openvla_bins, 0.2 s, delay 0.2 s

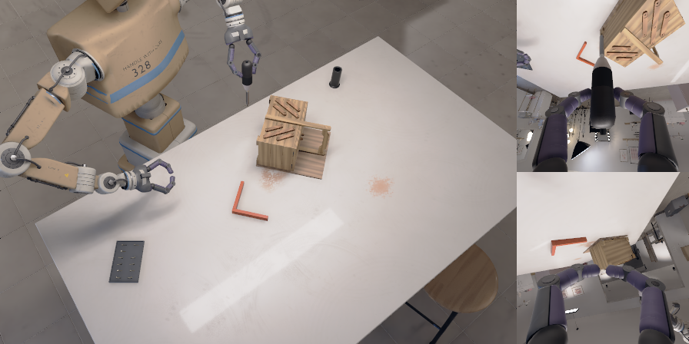R -292 9 1469, 77 -11 63, -29 -94 18, 7, tips 0 -12 130, 0 12 131. L -38 -330 1396, 22 90 37, 92 -32 24, 28, tips 0 22 145, 0 -23 146. Base. Camera 2135, 0 -55 -84

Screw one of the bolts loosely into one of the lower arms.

108 158 120 125 107 155 16 128 128 128 128 128 128 147 121 134 128 128 128 27 128 128 128 128 128 128 128 128 128
